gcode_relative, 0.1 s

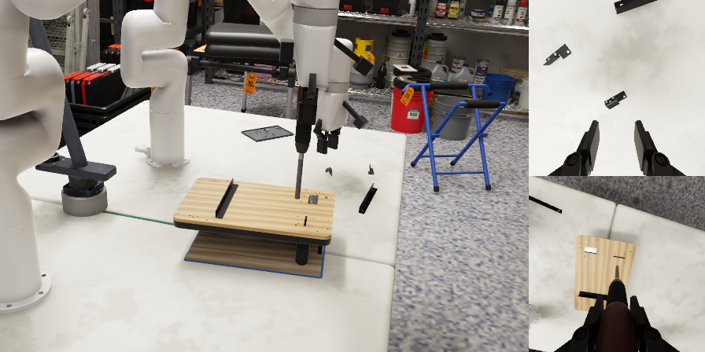R 510 -58 324, -1 0 -100, 27 -96 -1, 33. L 497 424 87, 0 -1 -100, -40 -91 1, 45. Camera 670 -1010 610, -22 89 -40, 96 26 5

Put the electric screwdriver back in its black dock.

T1 G91 G1 X-4.8 Y-23.0 Z-0.3 A0.0 B0.0 C0.0 S0.0
T2 G91 G1 X0.0 Y-0.1 Z0.0
